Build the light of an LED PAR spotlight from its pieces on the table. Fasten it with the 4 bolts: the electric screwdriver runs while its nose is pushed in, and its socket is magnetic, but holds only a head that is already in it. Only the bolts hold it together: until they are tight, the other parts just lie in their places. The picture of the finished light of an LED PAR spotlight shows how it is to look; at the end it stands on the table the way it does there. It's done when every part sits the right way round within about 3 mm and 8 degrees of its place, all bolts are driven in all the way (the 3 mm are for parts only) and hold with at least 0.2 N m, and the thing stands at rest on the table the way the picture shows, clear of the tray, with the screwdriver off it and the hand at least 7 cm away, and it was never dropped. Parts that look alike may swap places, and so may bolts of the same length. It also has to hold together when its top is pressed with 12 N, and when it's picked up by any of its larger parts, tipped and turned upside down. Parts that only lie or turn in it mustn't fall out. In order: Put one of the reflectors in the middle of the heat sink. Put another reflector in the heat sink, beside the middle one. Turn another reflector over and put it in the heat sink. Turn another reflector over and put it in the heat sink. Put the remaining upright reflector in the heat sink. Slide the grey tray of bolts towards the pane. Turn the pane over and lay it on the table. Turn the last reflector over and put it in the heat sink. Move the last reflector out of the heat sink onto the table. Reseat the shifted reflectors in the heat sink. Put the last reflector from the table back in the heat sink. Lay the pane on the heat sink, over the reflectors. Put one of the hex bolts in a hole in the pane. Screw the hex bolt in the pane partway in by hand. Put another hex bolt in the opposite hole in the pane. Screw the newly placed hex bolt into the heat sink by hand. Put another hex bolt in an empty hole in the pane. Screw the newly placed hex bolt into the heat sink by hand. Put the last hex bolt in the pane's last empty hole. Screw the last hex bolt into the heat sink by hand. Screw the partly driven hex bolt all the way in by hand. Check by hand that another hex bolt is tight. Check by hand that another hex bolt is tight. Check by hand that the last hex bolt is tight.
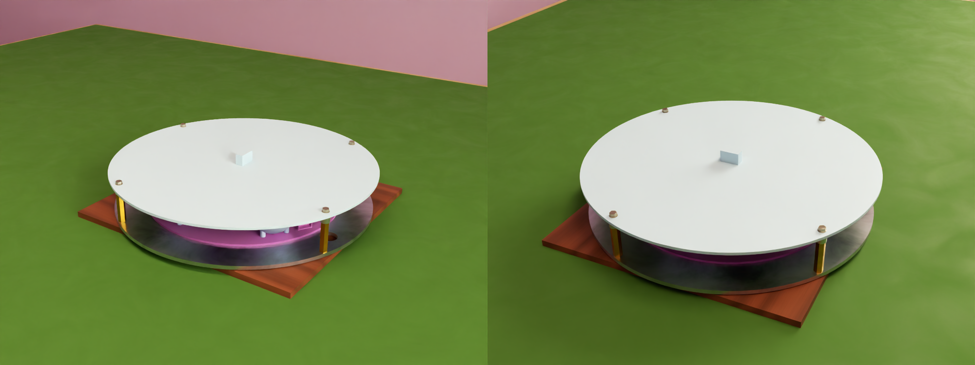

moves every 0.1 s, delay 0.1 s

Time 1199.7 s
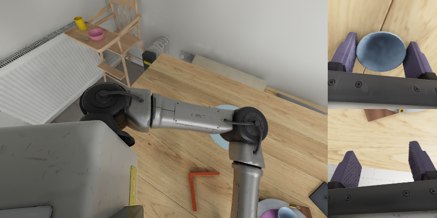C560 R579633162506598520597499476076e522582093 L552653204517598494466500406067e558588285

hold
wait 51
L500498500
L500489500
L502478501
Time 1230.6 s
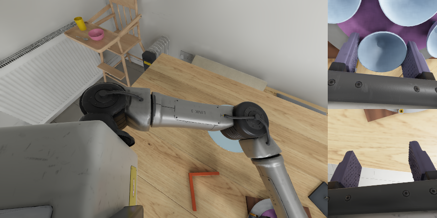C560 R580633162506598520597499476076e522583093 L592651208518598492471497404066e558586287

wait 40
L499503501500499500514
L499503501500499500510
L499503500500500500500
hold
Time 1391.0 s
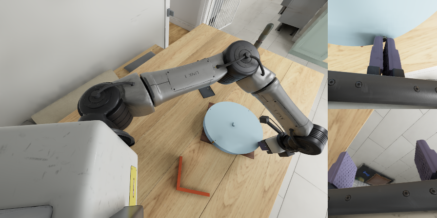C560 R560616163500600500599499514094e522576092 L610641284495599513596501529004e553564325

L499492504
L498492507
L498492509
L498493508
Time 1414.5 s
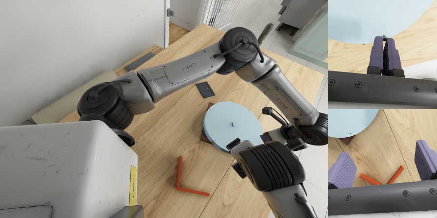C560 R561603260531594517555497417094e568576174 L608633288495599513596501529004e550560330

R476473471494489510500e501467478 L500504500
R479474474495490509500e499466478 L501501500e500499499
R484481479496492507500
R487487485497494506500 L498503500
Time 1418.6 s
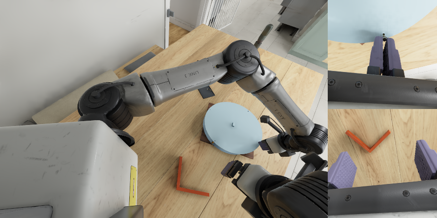C560 R550589246513598512570500428094e568563165 L610641283495599513596501529005e553565325

L500502500
hold
L500501500
L500502500
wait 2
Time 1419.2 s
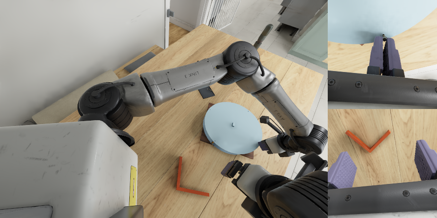C560 R550589246513598512570500428094e568563165 L610641283495599513596501529004e553565325

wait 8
L499501500
L499500500
hold
L500500499
L502500499
hold
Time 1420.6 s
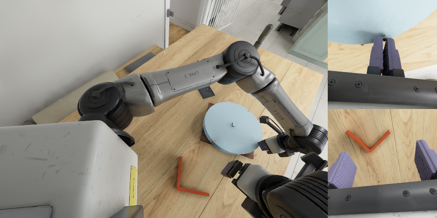C560 R550589246513598512570500428094e568563165 L610641283495599513596501529005e553565325

L501500500
L501500501
L499500502
L498501501
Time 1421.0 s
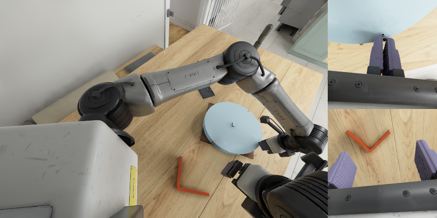C560 R550589246513598512570500428094e568563165 L610641284495599513596501529004e553565325

L497501499
L498501498
L500500498
hold
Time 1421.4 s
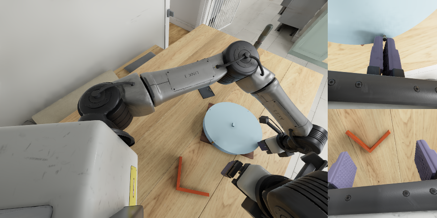C560 R550589246513598512570500428094e568563165 L609641283495599513596500529004e553565325

L501501499
L501501501
L500502501
hold
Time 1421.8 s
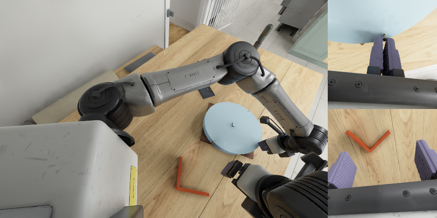C560 R550589246513598512570500428094e568563165 L610641283495599513596501529004e553565325

R500500500
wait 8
L499499502
L499493505
L498489507
L498489508
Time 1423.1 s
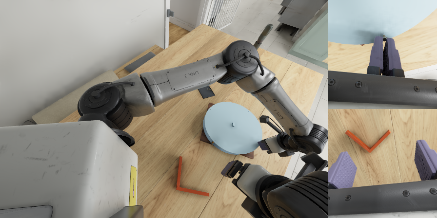C560 R550589246513598512570500428094e568563165 L609640284495599513596501529004e552564327

L498492507
L498495506
L499497505
L499498503
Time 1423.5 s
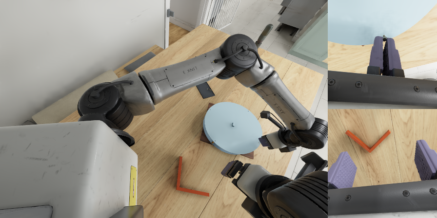C560 R550589246513598512570500428094e568563165 L609637287495599513596501529004e551562329

L499498502
L499498502
hold
hold
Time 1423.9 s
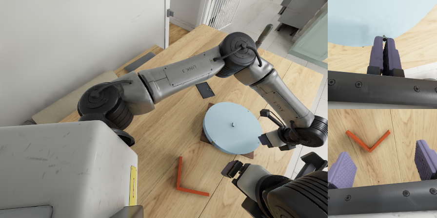C560 R550589246513598512570500428094e568563165 L608636288495599513596501529004e550562330

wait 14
L502502493
L505506484
L504509484
L502509493
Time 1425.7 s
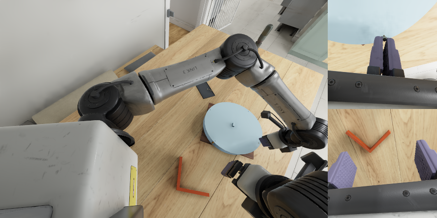C560 R550589246513598512570500428094e568563165 L609637284495599513596501529004e552564326

L500507500
L500505500
L501504499
L501503500
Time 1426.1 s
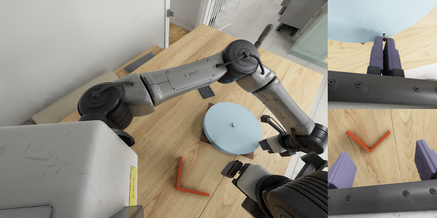C560 R550589246513598512570500428094e568563165 L610640283495599513596501529004e553565325

hold
hold
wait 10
L499501500
L499502500
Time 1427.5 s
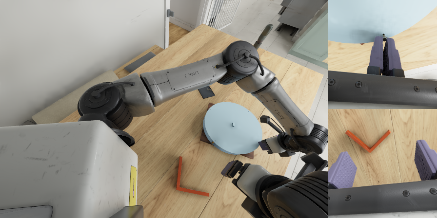C560 R550589246513598512570500428094e568563165 L610641284495599513596501529004e553565326

hold
L500502500
hold
L500502500
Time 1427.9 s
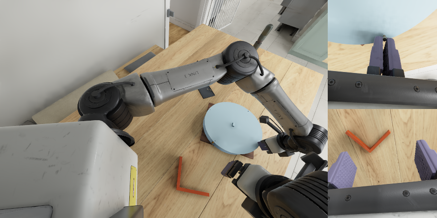C560 R550589246513598512570500428094e568563165 L609642284495599513596501529004e553566326

hold
hold
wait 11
L500501501
hold
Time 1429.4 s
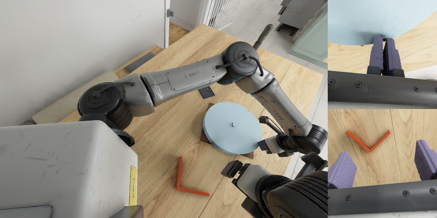C560 R550589246513598512570500428094e568563165 L609642284495599513596501529004e553566326

L500500502
hold
L500500501
hold
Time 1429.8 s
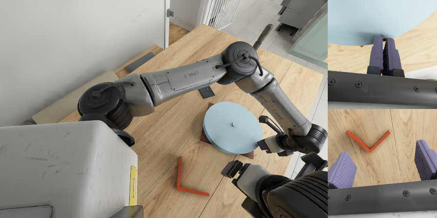C560 R550589246513598512570500428094e568563165 L610642284495599513596501529004e553566326

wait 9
L500501499
L500502499
hold
L500501500
L500501500
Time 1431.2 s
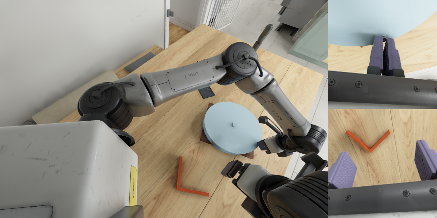C560 R550589246513598512570500428094e568563165 L610643284495599513596501529004e553566326

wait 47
L500500500499500500515
L500500500499500500511
hold
hold
hold
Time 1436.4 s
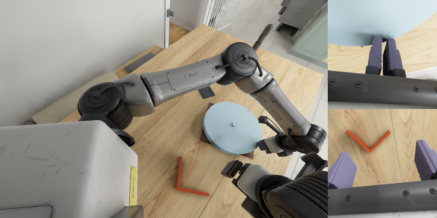C560 R550589246513598512570500428094e568563165 L610643284495599512596501529015e553567326

hold
hold
hold
hold
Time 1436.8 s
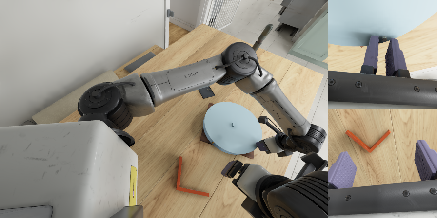C560 R550589246513598512570500428094e568563165 L610643284495599512596501529015e553567326

hold
hold
hold
hold
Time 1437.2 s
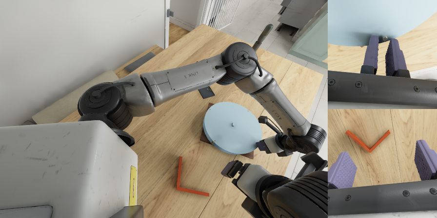C560 R550589246513598512570500428094e568563165 L610643284495599512596501529015e553567326

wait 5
L499500501
L498499504497500499500
L498499506494500498500
L498499506494500498500
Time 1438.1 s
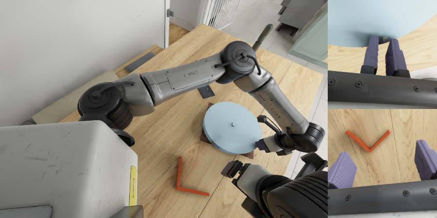C560 R550589246513598512570500428094e568563165 L609642285497600508596501529015e551567329

L498499504495500499500
L499499502496500499500
L500499503
L500499502498500500500
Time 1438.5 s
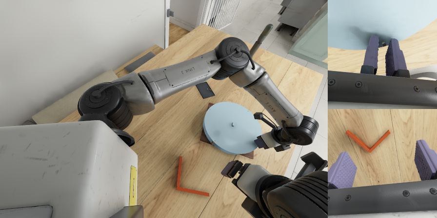C560 R550589246513598512570500428094e568563165 L608642287498600503596501529015e549567333

L500499502498500500500
hold
hold
hold
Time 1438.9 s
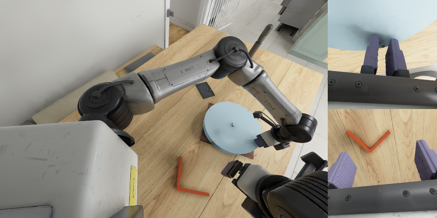C560 R550589246513598512570500428094e568563165 L608642287498600501596501529015e549567334

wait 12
L500500500500498500500
L500501500500492499500
L500501500500484499500e500496499
L500500500500472500500
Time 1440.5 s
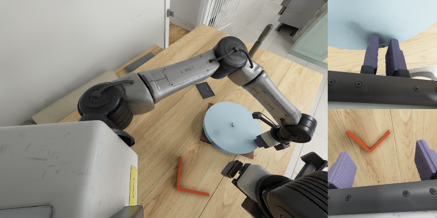C560 R550588246513598512570500428094e568563165 L608641287499600501592501540015e549566334

L500499500500462500500
L500498500500456500500
L500501500500456500500
L500501500500456500500
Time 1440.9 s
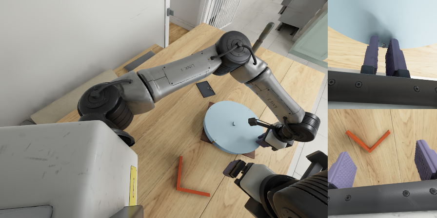C560 R550587246513598512570500428094e568562165 L608639287498600501555501584015e549563333

L500500500500456500500
L501500500500455500500
L500500499500460500500
L500500499500475500500
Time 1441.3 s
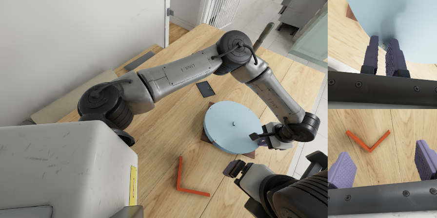C560 R550587246513598512570500428094e568562165 L608640286498600500496500600015e549562333

hold
hold
L500500500500500500500
hold
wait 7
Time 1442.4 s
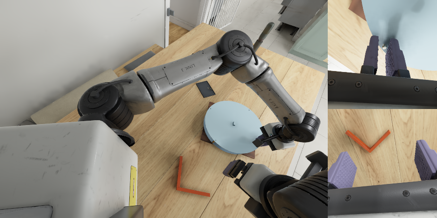C560 R550587246513598512570500428094e568562165 L608640286498600500488500599015e549562333

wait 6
L500500500500495500500
L500500500500488500500
L500500500500473500500
L500500500500457500500
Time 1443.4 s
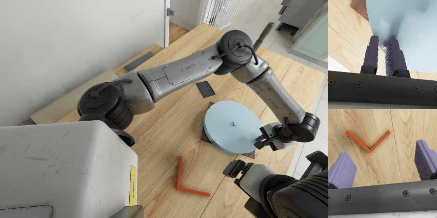C560 R550587246513598512570500428094e568562165 L608640286498600499470500595015e549562332

L500500500500447500500
L500500501500445500500
L500500500500444500500e501492497
L499500500500444500500
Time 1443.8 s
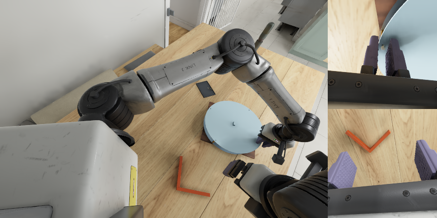C560 R550587246513598512570500428094e568562165 L608640286499600499412500547015e549560332

L500500500500444500500
L499501500500444500500
L500500500500459500500
L500499500500482500500
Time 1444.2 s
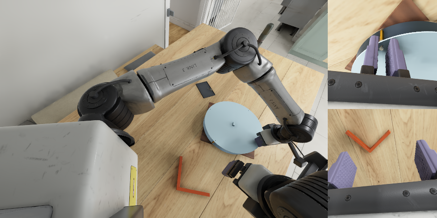C560 R550588246513598512570500428094e568562165 L608641286500600499403500476015e550559331

L500499500500496500500
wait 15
L500500501500500500484
hold
hold
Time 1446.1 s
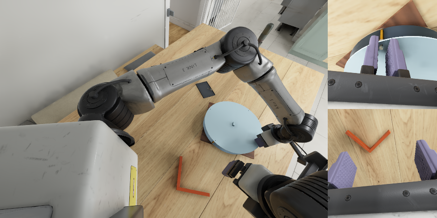C560 R550588246513598512570500428094e568562165 L608641286500600499404500473015e550559331

hold
hold
hold
hold
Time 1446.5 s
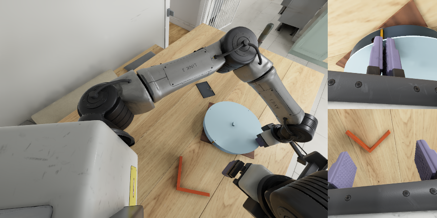C560 R550588246513598512570500428094e568562165 L608641286500600499404500473005e550559331

hold
L500501499500510500500
L500501498500531500500
L500501498500548500500
L500501498500555500500
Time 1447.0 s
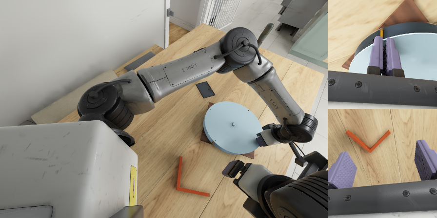C560 R550588246513598512570500428094e568562165 L608641286500600499400500500005e550560331

L499501498499557500500
L499501498499557500500
L499502498500557500500
L498502499500557500500e500503501
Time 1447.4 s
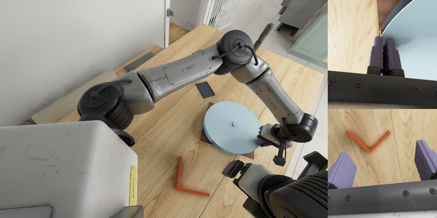C560 R550588246513598512570500428094e568563165 L608641286499600499431500572005e549563333

L498502499500557501500
L499502500500557501500
L499502500500556500500
L499502501499556500500
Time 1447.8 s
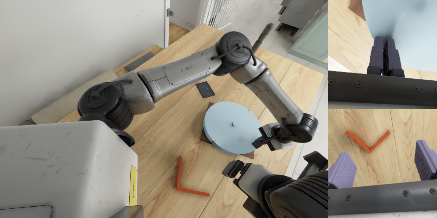C560 R550588246513598512570500428094e568562165 L608641287498600500505500600004e549564333

L499502501500556501500
L500502501500557501500e500503500
L500502501500556500500
L500502501500556500500
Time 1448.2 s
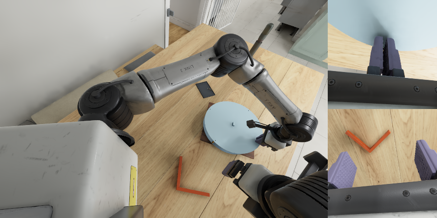C560 R550589246513598512570500428094e568563165 L608641287498600501575501566004e548566334

L500502501500557500500
L501501501500557500500
L501501501500556500500
L502501500501556500500e501501498
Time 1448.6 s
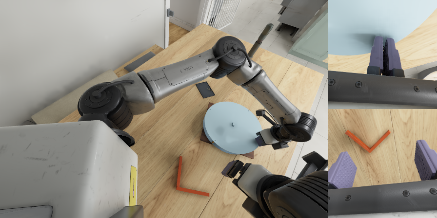C560 R550589246513598512570500428094e568563165 L609641287499600501600501491005e548568335

L502501500501556500500
L502501500500556500500
L502501500499556499500
L502501500500556499500
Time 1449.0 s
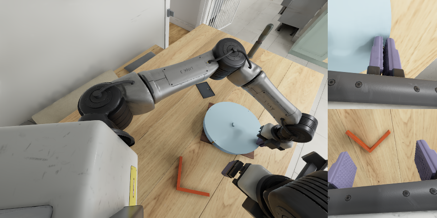C560 R550589246513598512570500428094e568563165 L609642287499600501563501422005e548569335

L502501500500556499500
L502502499500557500500e501500498
L502502499500547499514
L502502499500525499511
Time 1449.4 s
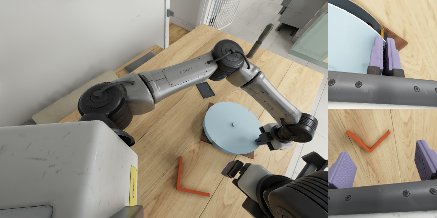C560 R550589246513598512570500428094e568563165 L609641286499600500489500401005e549569334

hold
hold
hold
hold
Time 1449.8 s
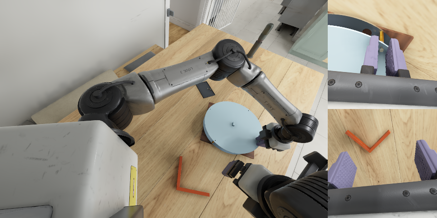C560 R550588246513598512570500428094e568563165 L610642286500600500476500403016e549569334

L499499500500491500500
L499499500500473500500
L498499501500458500500
L499499501500452500500
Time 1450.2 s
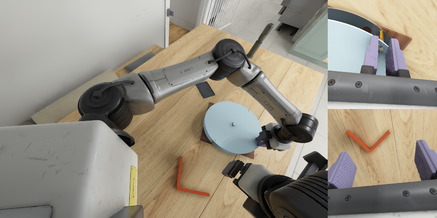C560 R550588246513598512570500428094e568563165 L609641286500600500500500400016e548569335

L500499501500452500500
L500500500500451500500
L500500500500451500500e501495499
L500500500500451500500
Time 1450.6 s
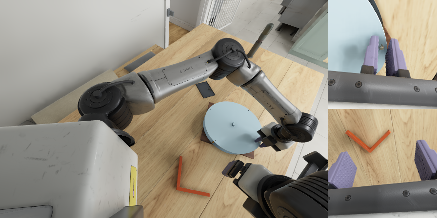C560 R550588246513598512570500428094e568562165 L609641287500600501564501423016e548568335

L501499499500452500500
L500501500500452500500
L499501500500452500500
L500500500500451500500
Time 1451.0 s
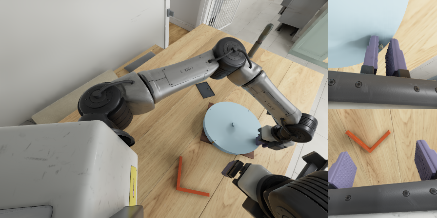C560 R550589246513598512570500428094e568563165 L609642287499600501598501482016e548568334

L500500500500460500500e501496498
L500500500500478500500
hold
hold
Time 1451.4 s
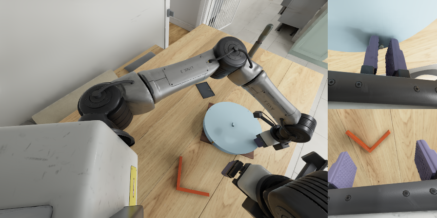C560 R550589246513598512570500428094e568563165 L609642287499600501596501528016e549567334

hold
hold
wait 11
L500500500500496500500
L500500500500490500500
